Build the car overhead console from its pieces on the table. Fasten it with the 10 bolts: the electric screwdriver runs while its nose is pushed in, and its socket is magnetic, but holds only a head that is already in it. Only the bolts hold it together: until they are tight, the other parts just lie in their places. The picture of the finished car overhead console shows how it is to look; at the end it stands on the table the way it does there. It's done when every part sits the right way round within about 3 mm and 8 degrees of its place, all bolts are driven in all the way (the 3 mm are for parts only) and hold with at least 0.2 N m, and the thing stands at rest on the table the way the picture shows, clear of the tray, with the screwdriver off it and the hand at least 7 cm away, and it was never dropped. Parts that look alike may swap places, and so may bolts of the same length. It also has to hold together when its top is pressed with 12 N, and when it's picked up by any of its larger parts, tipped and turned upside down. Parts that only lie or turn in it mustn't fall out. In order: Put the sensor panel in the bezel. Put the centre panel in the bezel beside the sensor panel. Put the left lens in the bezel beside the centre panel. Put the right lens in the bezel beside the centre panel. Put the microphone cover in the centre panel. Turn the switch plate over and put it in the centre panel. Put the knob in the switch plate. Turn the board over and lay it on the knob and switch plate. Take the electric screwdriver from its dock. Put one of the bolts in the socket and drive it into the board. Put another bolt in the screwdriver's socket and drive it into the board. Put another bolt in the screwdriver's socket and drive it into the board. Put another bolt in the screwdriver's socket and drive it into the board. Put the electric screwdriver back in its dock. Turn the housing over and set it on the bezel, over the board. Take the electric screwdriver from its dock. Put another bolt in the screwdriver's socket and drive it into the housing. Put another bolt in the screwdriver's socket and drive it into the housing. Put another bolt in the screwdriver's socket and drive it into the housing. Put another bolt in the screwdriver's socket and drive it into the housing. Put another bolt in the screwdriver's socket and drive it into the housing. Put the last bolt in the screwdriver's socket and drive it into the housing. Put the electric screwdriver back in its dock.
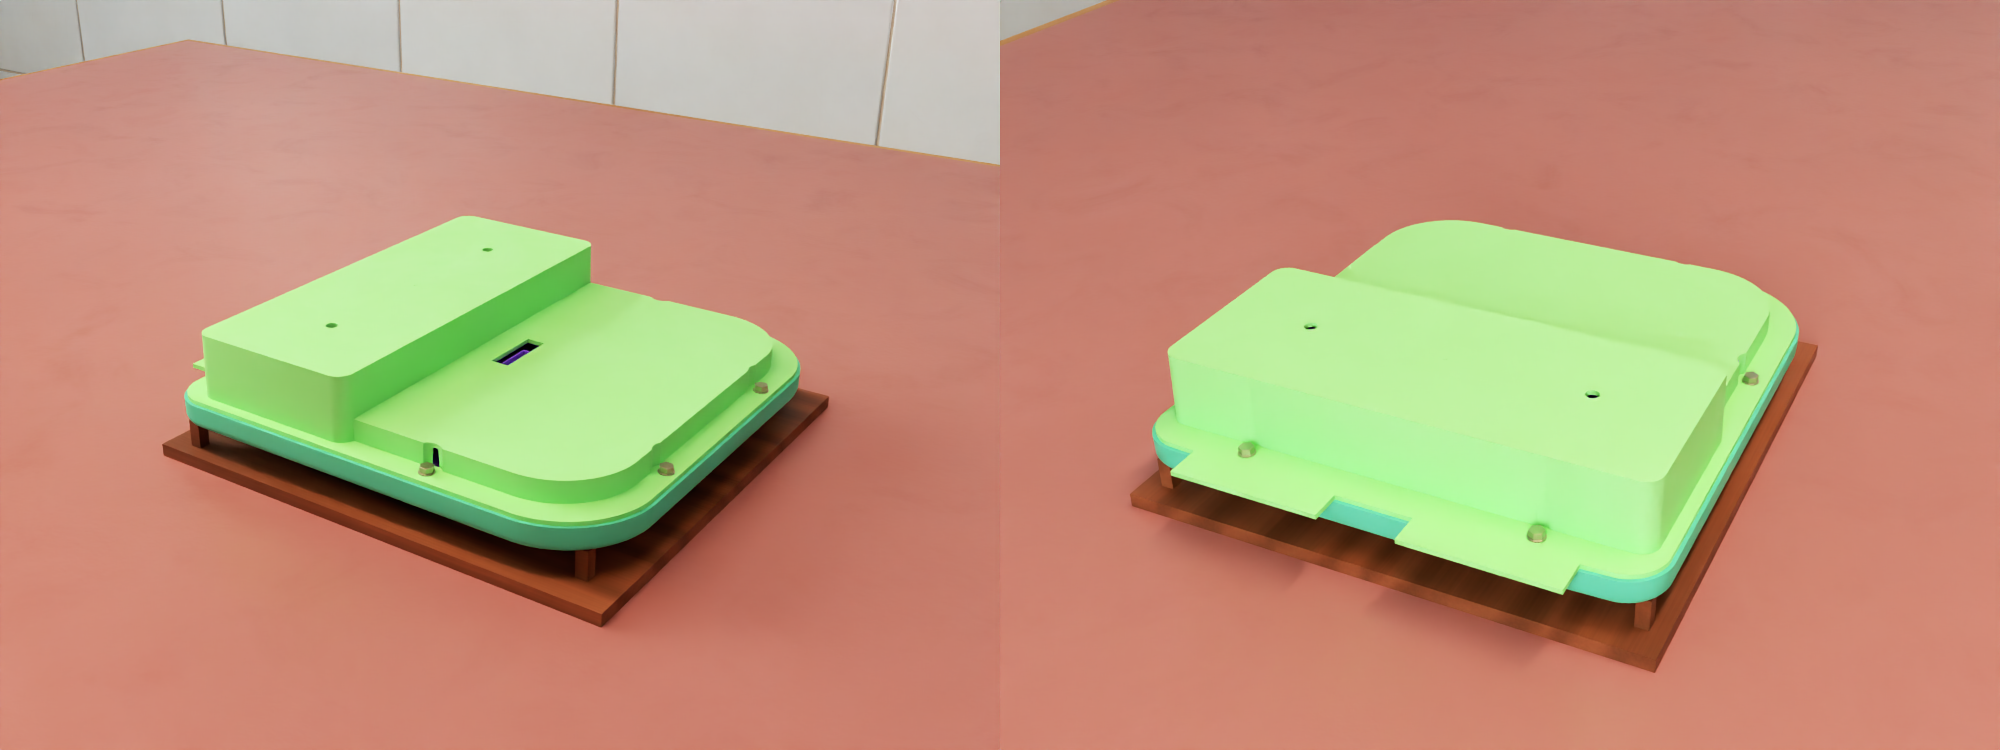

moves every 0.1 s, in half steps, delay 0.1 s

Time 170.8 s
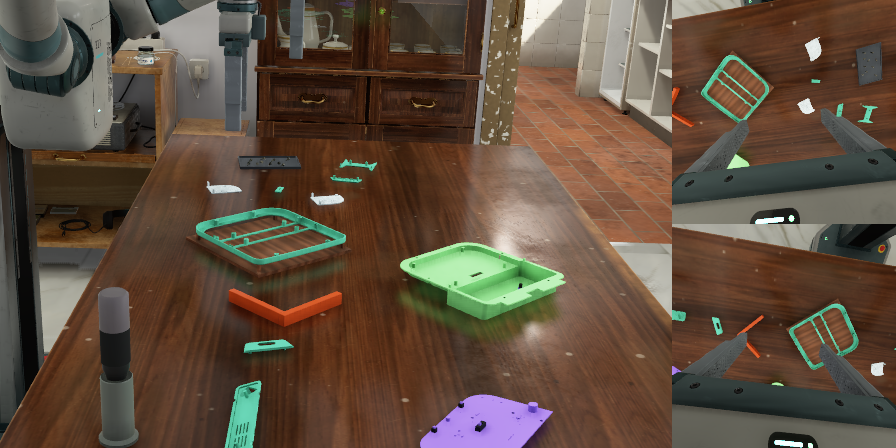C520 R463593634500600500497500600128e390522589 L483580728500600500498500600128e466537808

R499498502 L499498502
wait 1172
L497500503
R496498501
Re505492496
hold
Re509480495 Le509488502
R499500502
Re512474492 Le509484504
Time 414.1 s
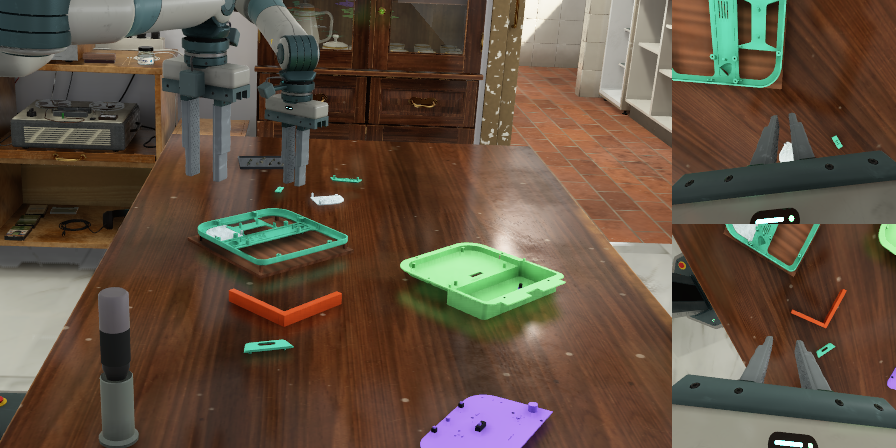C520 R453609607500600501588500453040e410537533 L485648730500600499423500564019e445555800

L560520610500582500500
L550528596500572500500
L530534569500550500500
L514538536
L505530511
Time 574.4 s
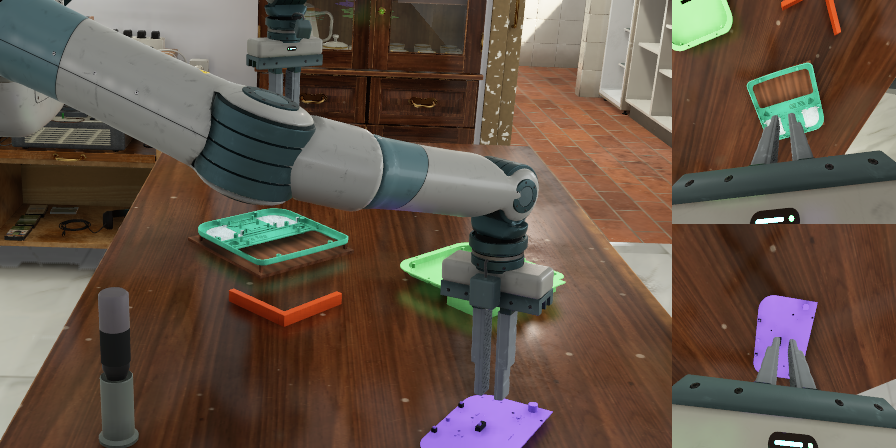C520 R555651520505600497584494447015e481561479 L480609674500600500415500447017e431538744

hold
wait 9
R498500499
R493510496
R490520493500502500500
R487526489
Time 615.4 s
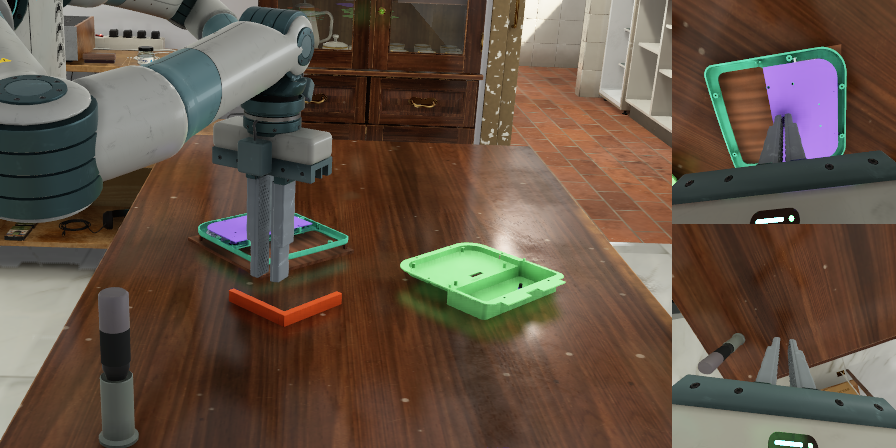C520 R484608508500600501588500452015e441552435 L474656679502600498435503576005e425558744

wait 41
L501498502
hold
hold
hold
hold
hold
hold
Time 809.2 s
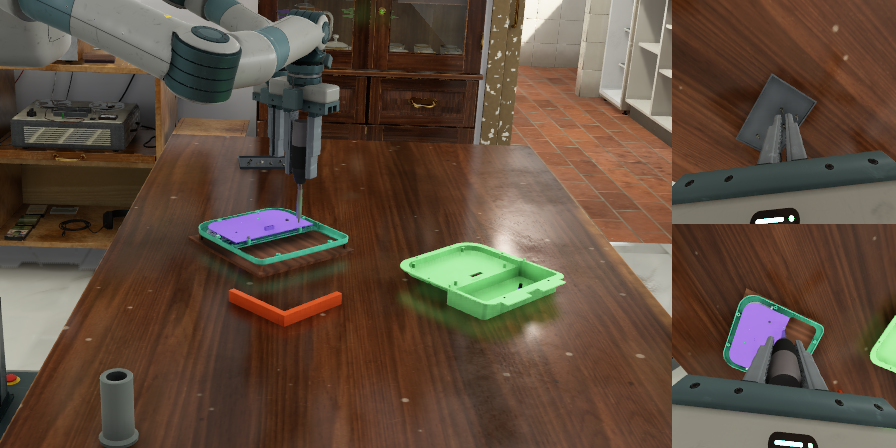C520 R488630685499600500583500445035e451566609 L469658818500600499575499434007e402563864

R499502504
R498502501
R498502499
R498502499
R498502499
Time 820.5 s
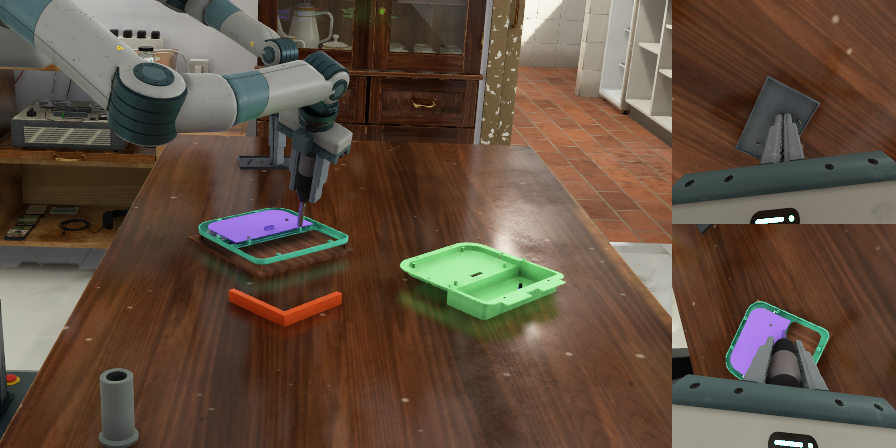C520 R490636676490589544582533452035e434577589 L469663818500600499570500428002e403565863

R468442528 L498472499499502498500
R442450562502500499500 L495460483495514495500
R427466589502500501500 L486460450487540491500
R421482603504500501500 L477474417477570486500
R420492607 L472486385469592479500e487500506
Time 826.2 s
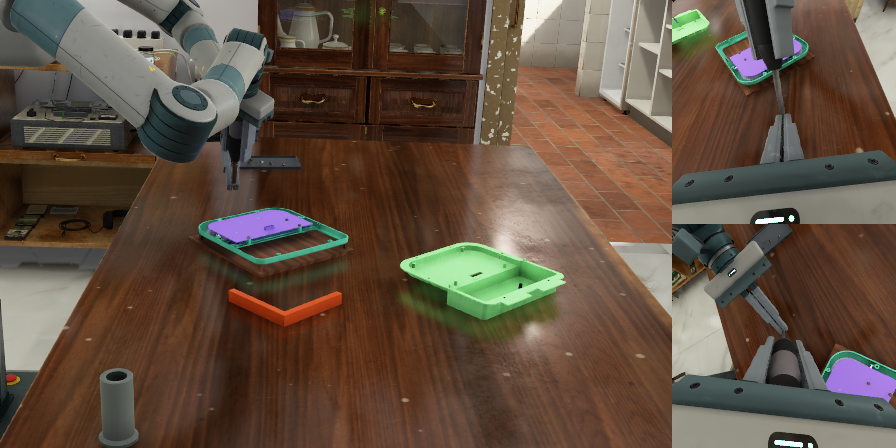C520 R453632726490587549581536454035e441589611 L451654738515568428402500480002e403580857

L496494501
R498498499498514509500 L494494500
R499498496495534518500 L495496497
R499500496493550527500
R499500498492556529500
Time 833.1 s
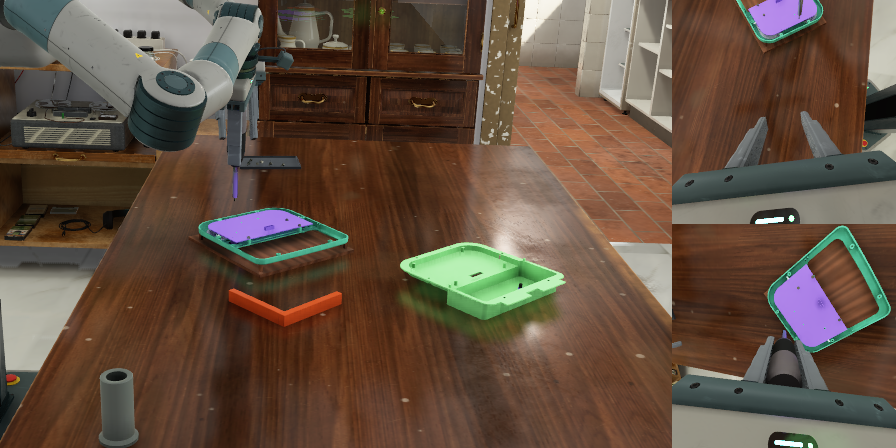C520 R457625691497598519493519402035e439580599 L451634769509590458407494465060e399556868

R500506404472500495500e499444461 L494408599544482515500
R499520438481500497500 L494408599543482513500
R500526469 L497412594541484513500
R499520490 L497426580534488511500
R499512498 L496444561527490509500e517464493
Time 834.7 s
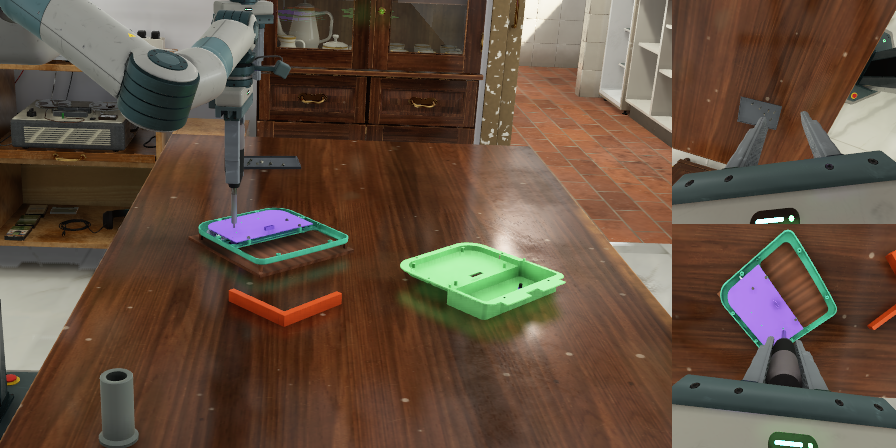C520 R458630674501600500493500400035e437572592 L450608798499600499414499448060e402540868

hold
hold
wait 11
R498498501
R501500502
R503502503
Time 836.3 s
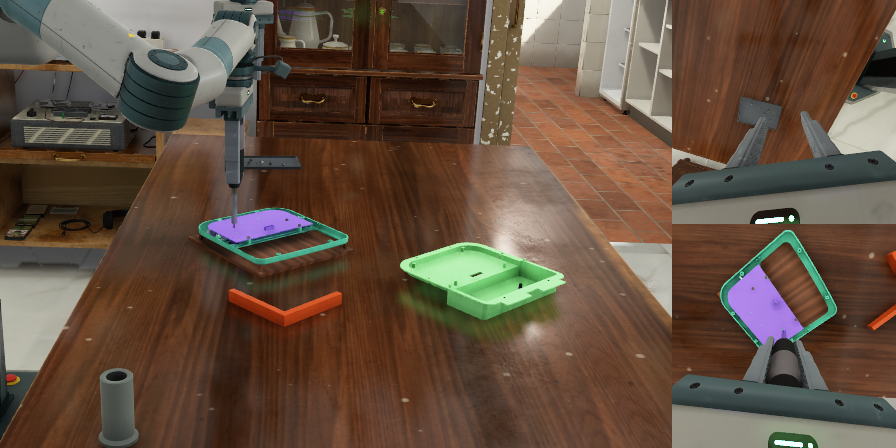C520 R458630674501600500493500400035e437572592 L450608798499600499414499448060e402540868

R503504503
hold
R500502500
R499502498
R499502498
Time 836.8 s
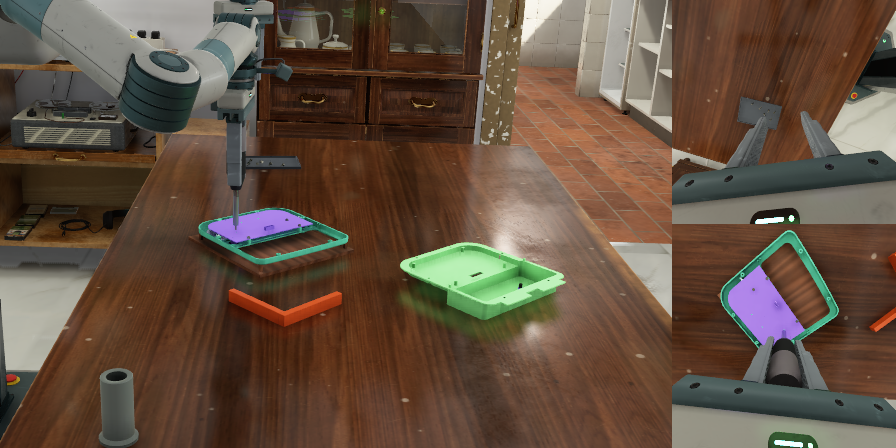C520 R459631674500600500493500400035e438573593 L450608798499600499414499448060e402540868

R499502498
hold
R500502500
R498502499
R498502499
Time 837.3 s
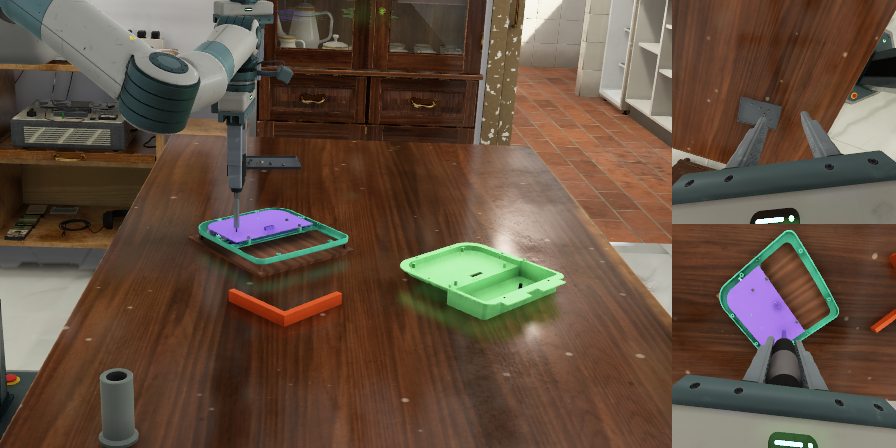C520 R459632674500600500493500400035e437573592 L450608798499600499414499448060e402540868

R496502499
hold
R498500499
hold
hold
hold
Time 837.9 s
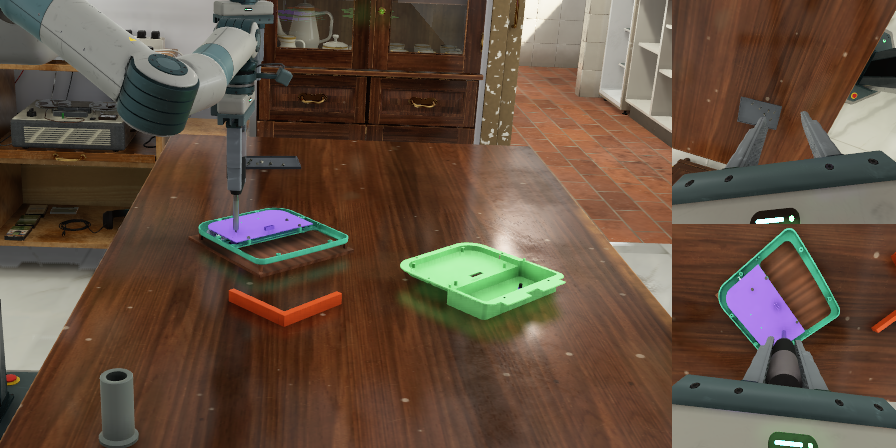C520 R459633674501600500493500400035e437574592 L450608798499600499414499448060e402540868

hold
R498498499
hold
R498500499
R499500498
hold
R498496499
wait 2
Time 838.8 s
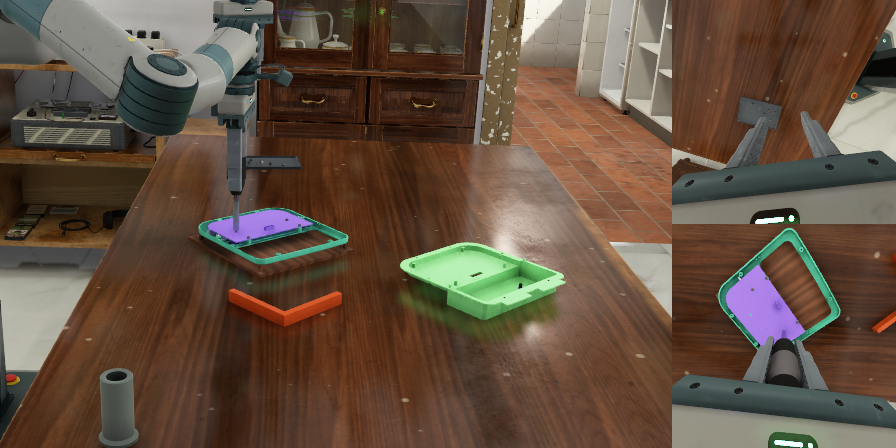C520 R459634674500600500493500400035e437574592 L450608798499600499414499448060e402540868

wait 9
R499500498
R499504498
R499508498
R499510498
hold
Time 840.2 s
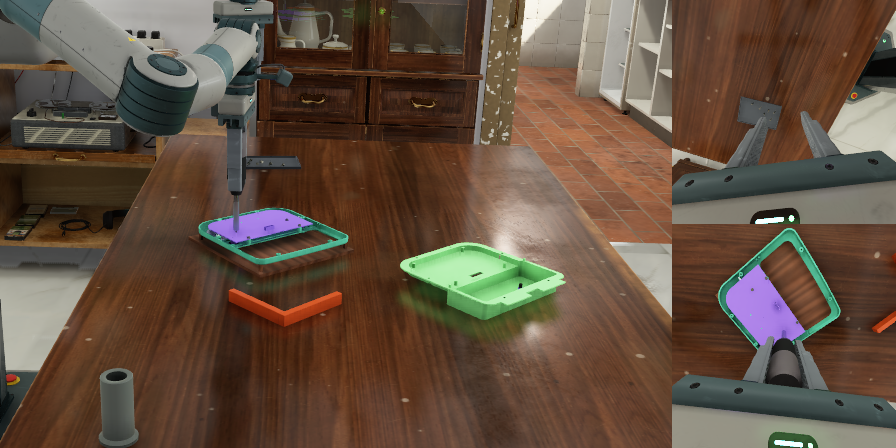C520 R459634674500600500493500400035e437574592 L450608798499600499414499448060e402540868

hold
hold
hold
R498506499
hold
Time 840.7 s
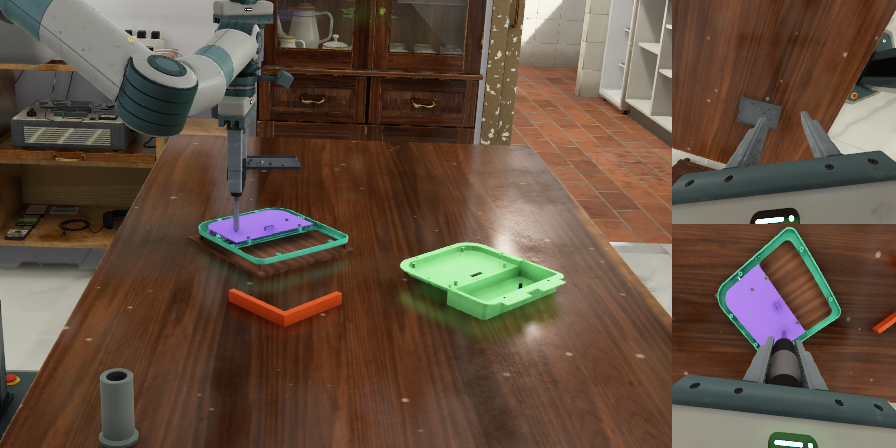C520 R459634674500600500493500400035e437574592 L450608798499600499414499448060e402540868

hold
R498506499
hold
R498508499
hold
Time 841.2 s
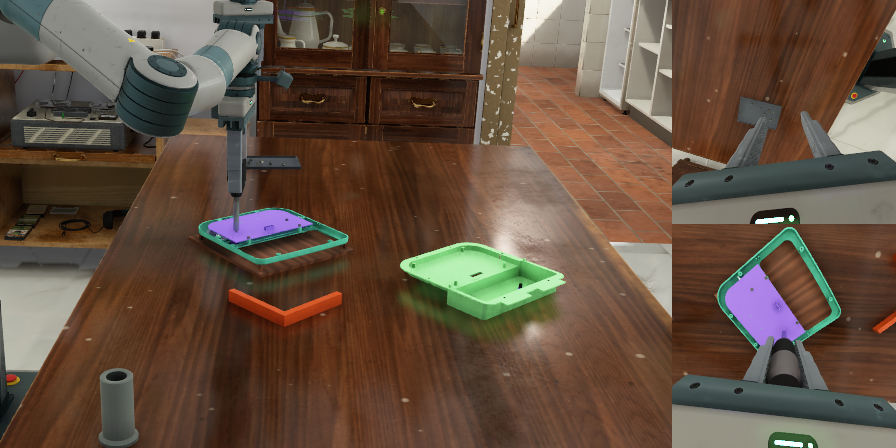C520 R459635674500600500493500400035e437575593 L450608798499600499414499448060e402540868

hold
hold
hold
hold
hold
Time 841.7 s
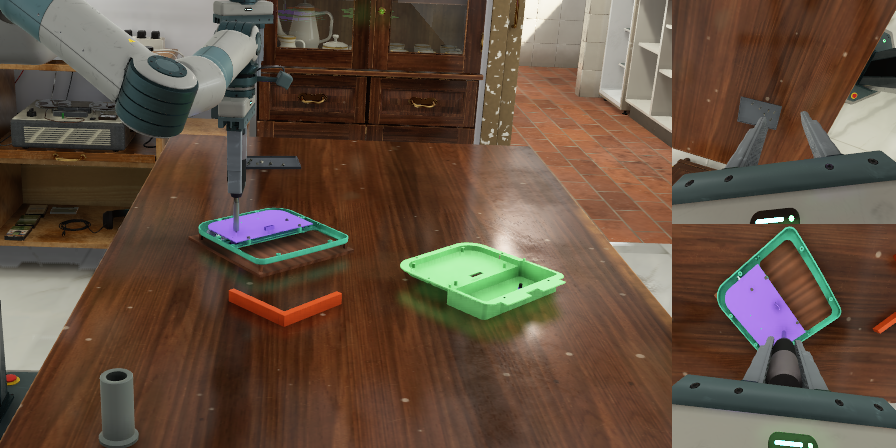C520 R459635674500600500493500400035e437575593 L450608798499600499414499448060e402540868

R499506498
hold
R499508498
hold
hold
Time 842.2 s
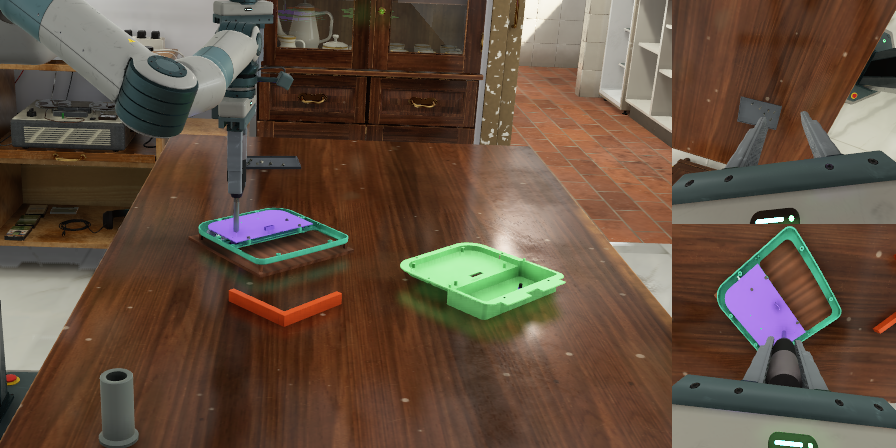C520 R459635674500600500493500400035e437575593 L450608798499600499414499448060e402540868

hold
hold
hold
R498506499
hold
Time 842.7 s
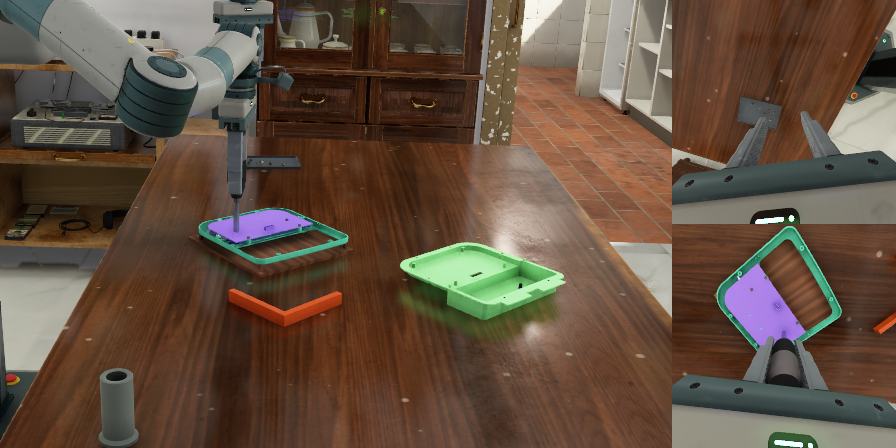C520 R459635674500600500493500400035e437575593 L450608798499600499414499448060e402540868

R498508499
hold
hold
hold
hold
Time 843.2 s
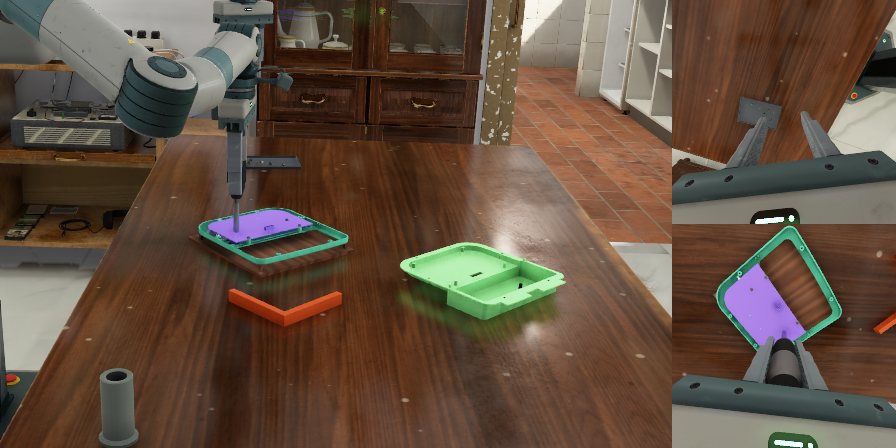C520 R459635674500600500493500400035e437575593 L450608798499600499414499448060e402540868

hold
hold
hold
hold
hold
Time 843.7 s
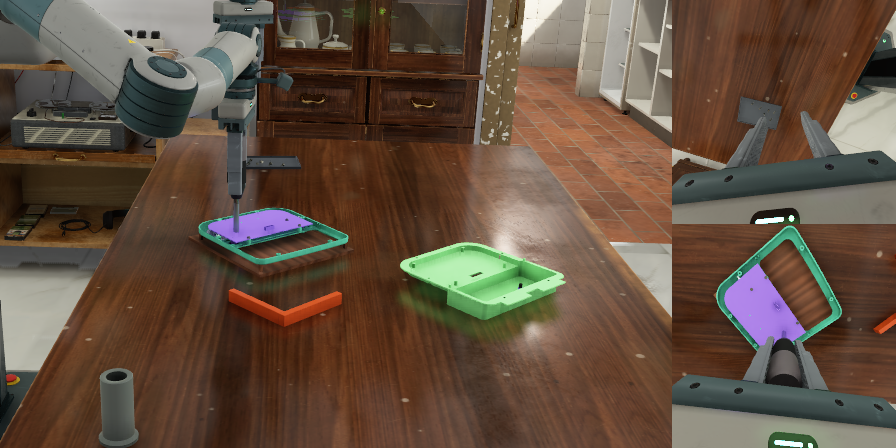C520 R459635674500600500493500400035e437575593 L450608798499600499414499448060e402540868

hold
hold
Re466580520
hold
hold
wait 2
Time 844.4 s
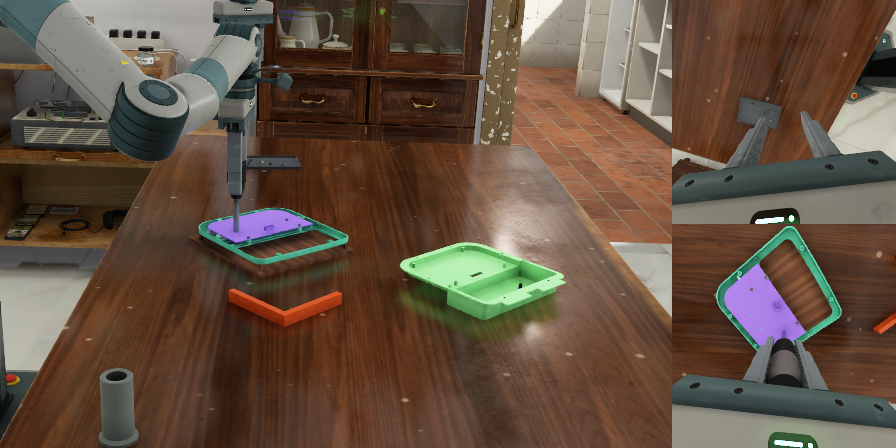C520 R459635674500600500493500400035e433584595 L450608798499600499414499448060e402540868

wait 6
R498504499
R498498499e505490496
R499494496504500501500e501476483
R501496487513500503500e487470460
R501498481524500504500
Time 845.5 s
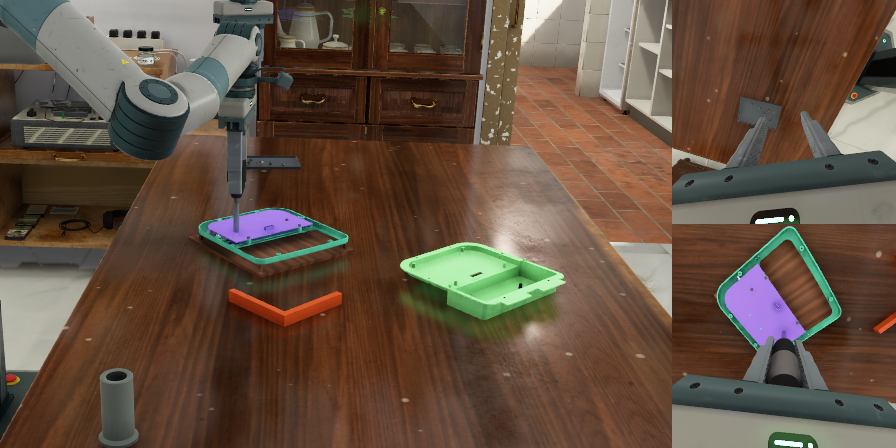C520 R459635674500600500493500400035e433583595 L450608798499600499414499448060e402540868

R501502475530500504500
R501502475533500505500
R501504475533500505500
R501504475533500505500
R501504475533500505500
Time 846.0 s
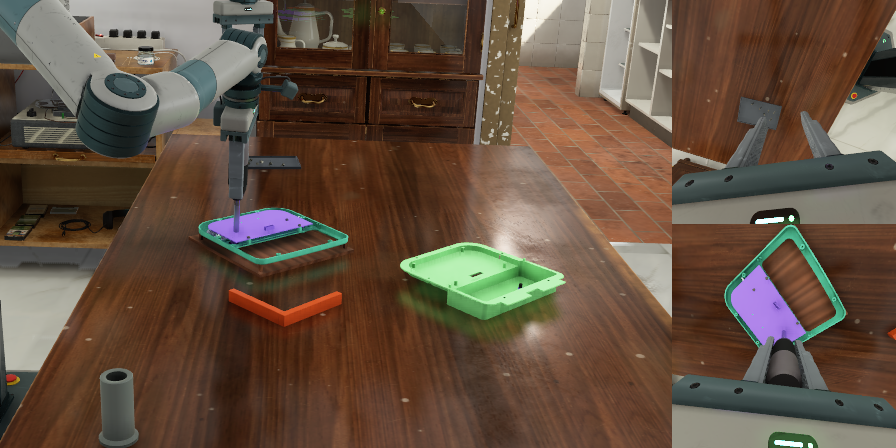C520 R460635670496598521493521402035e423579581 L450608798499600499414499448060e402540868

R501506475531502506500
R501506475529502506500
R500504479522500504500
R500496485
R498484492
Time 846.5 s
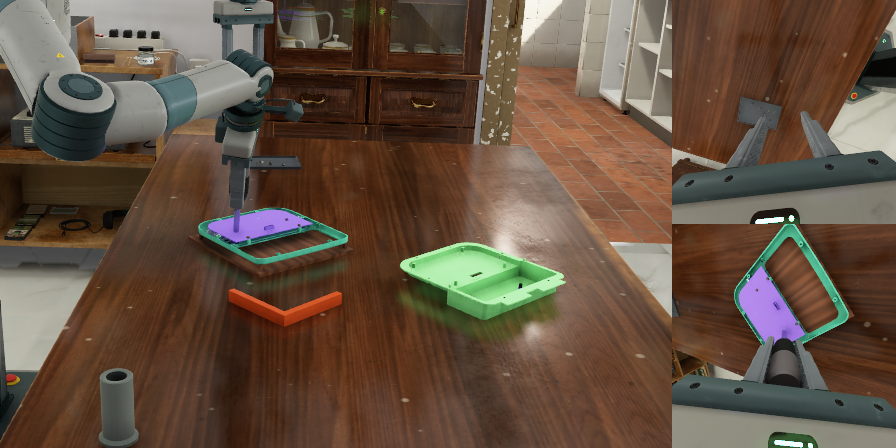C520 R461636665492590543491543410035e411578571 L450608798499600499414499448060e402540868

R498466494
R499446488498494499500
R496424472494482493500
R491406455487466485500
R487396439481448476500
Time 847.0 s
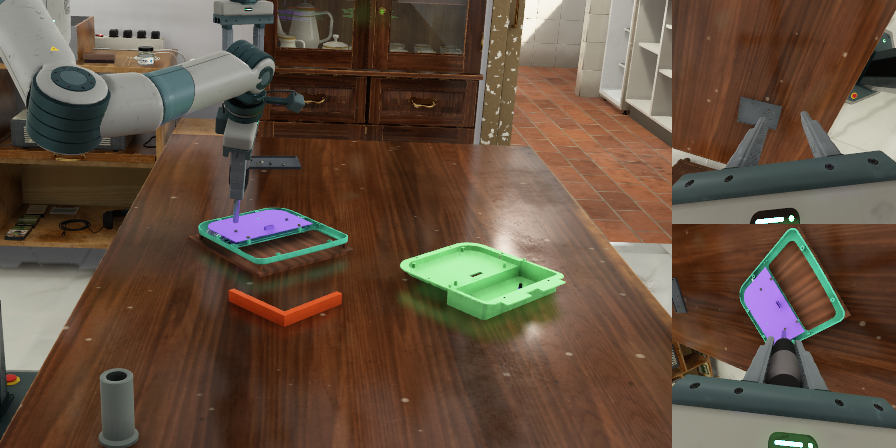C520 R461629663491590543495543410035e411575569 L450608798499600499414499448060e402540868

R484392430478434473500
R483392426474424472500
R481390426472422475500
R480392429471420477500
R479394431471420479500e519434493
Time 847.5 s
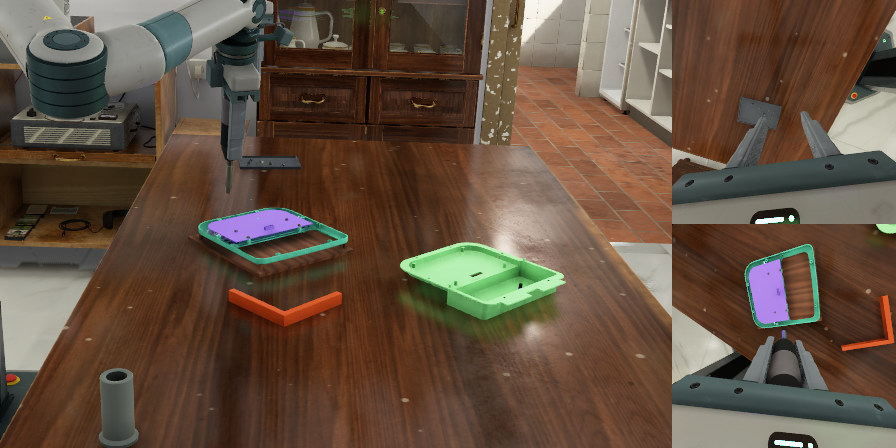C520 R458608649493597525542526413035e413561565 L450608798499600499414499448060e402540868

R477396434472422483500e514418490
R479404439473430487500e506408486
R484420449479442491500e501414487
R488444464484460494500
R492468477491478496500
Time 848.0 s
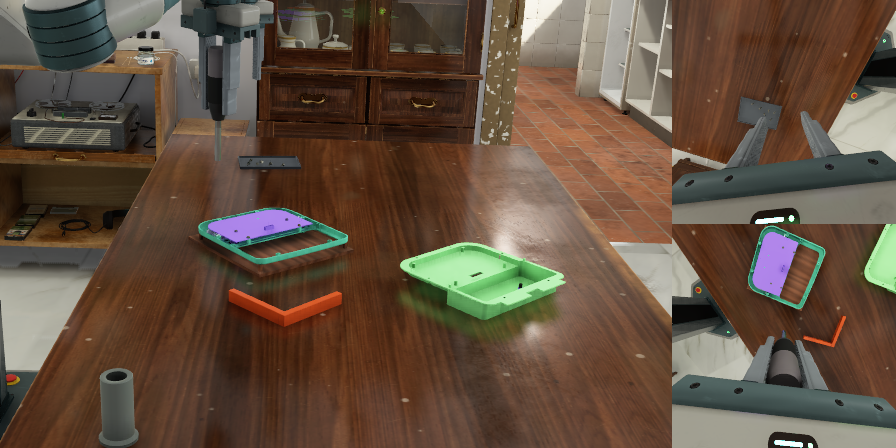C520 R454588636499600504583504444035e415545562 L450608798499600499414499448060e402540868

hold
hold
hold
hold
hold
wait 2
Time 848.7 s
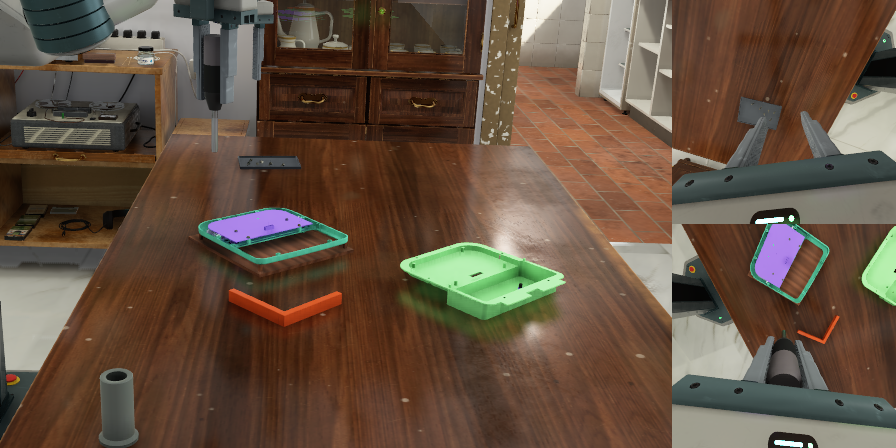C520 R454585633500600500588500452035e414541562 L450608798499600499414499448060e402540868

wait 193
R498496499
R495500481500496500500e482494488
R494504456500494500500
R489512422500490500500
R486518396500488500500
R483524378500486500500
R485528371500486500500e386482457
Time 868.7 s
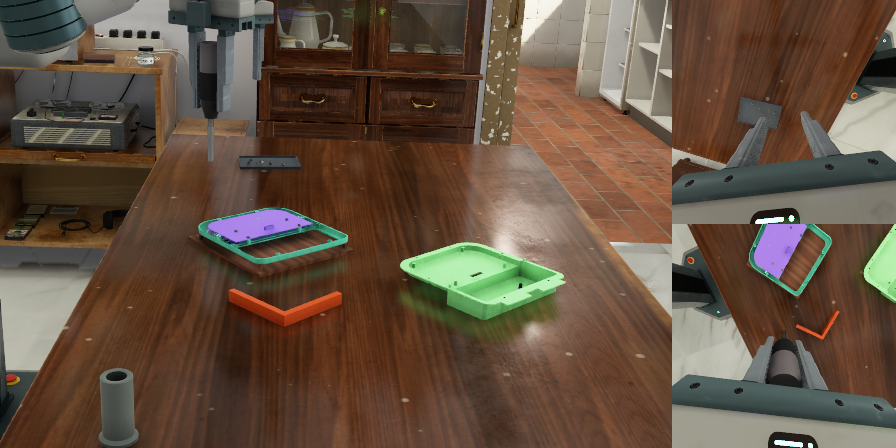C520 R453587623500600500590500456035e404540556 L450608798499600499414499448060e402541868

R485526371500486500500
R484526369498486499500
R484522367498484499500
R481522366498484499500
R481524366500484500500
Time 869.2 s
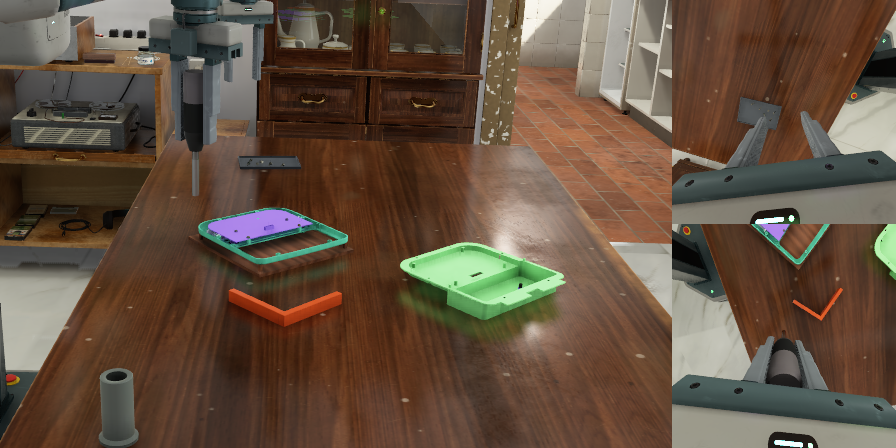C520 R450593595499600500594501466035e381536548 L450608797499600499414499448060e402540868

R481526366499484498500
R479528367498484499500
R478526369498484499500
R479522373498484501500
R480518375498484501500
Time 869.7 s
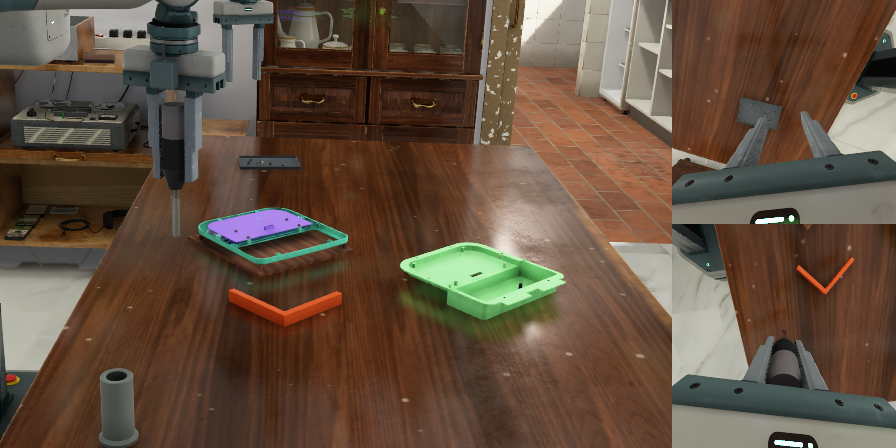C520 R447599567500600501597500477035e365531546 L450608797499600499414499448060e402540868

R482518374498486499500
R479518373498486499500
R479520371498484499500
R477520372498484501500
R477522372498484501500
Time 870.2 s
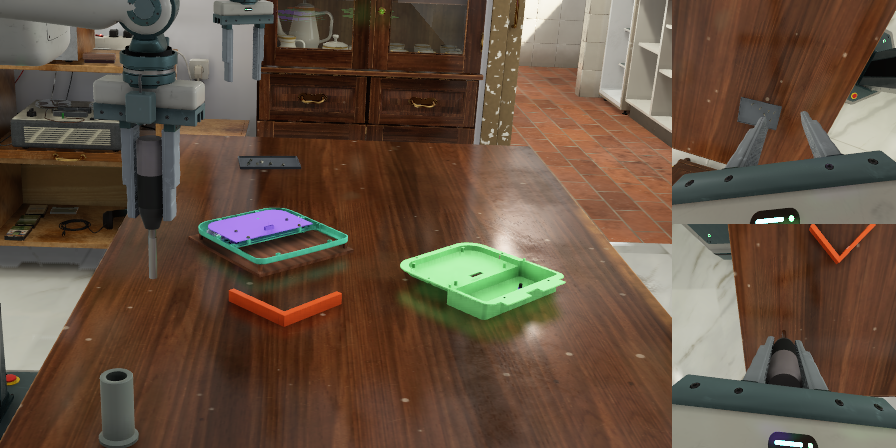C520 R444604540500600501599500488035e359529546 L450608797499600499414499448060e402540868

R479520373498484501500
R482520374498484499500
R482518385498486499500
R486522414498490499500
R492526450
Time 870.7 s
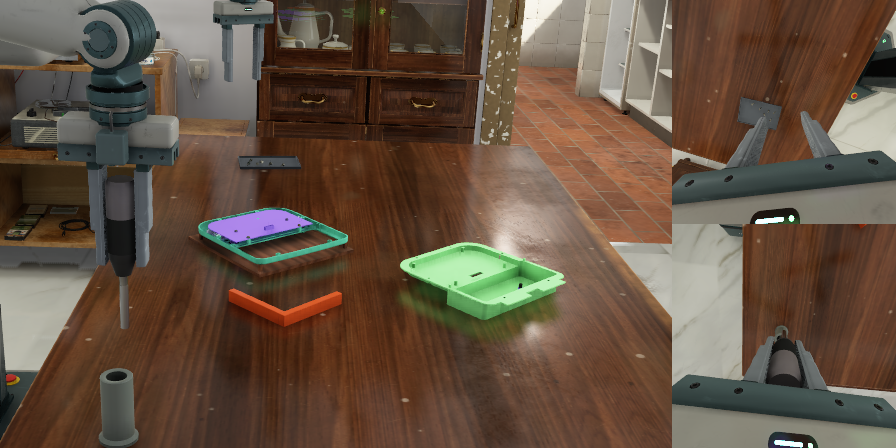C520 R440610514500600501600500500035e362530546 L450608797499600499414499448060e402540868

R498524480
R501514496
R501506502
hold
R499498502
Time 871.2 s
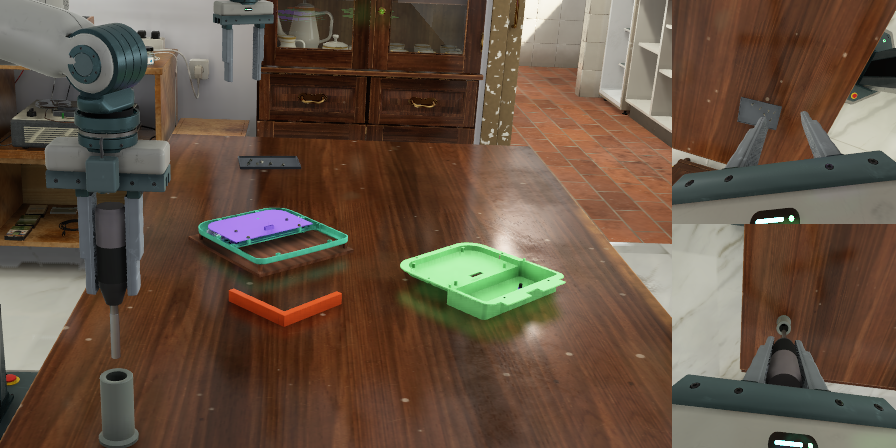C520 R440615507500600500600500502035e365532546 L450608797499600499414499448060e402540868

R498498501
hold
hold
hold
hold
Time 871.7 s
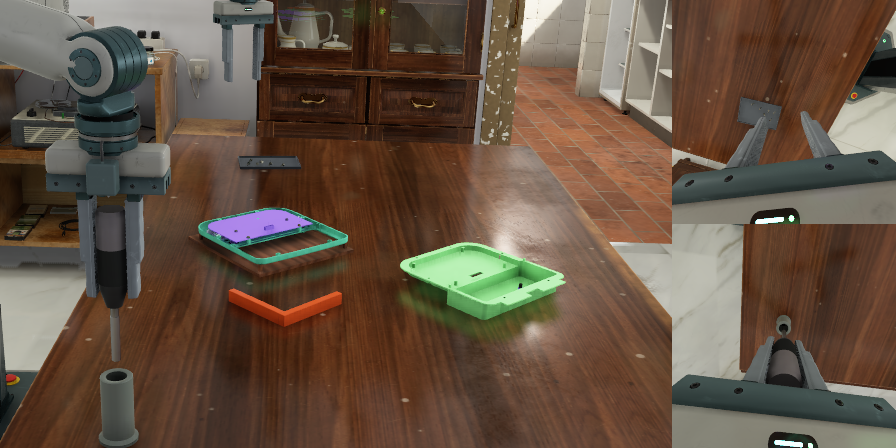C520 R440615506500600500600500502035e365532546 L450608797499600499414499448060e402540868

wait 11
R495506505
R494522508
R494540508
R497552505
R499558504
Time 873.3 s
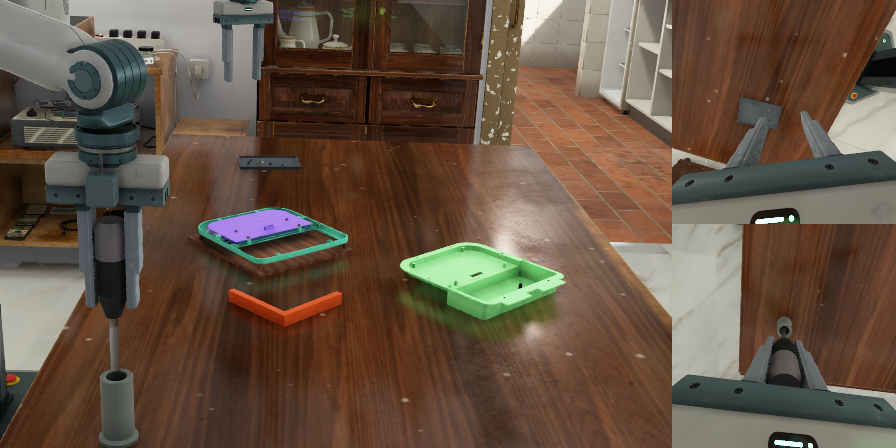C520 R439620507500600500600500502035e365532546 L450608797499600499414499448060e402540868

R497560505
R497558503
R496556501
R498552501
R498544499
